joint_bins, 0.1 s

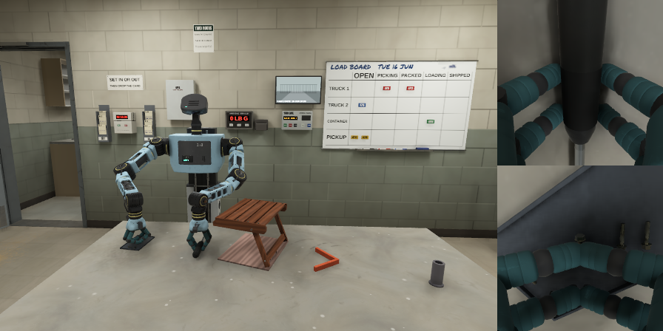R joints 60 29 -76 68 66 -79 -102, 545 -183 3, 0 0 -100, -77 64 0, 0, tips 19 -4 109, 19 5 109, -19 6 109, -19 -6 109. L joints 56 11 -57 52 48 -87 123, 576 124 18, 0 0 -100, 1 -100 0, 23, tips 19 20 131, 19 -19 130, -19 -19 130, -19 20 130. Torso joints 690. Base. Camera 1825 425 625, -98 -6 -18, -6 100 0

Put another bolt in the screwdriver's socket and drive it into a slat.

128 128 128 128 128 128 128 0 128 128 128 128 128 128 128 128 128 128 128 128 128 128 128 128 128 128 128 19 128 127 127 128 128 128 128 128 128 128 128 128 128 128 128 128
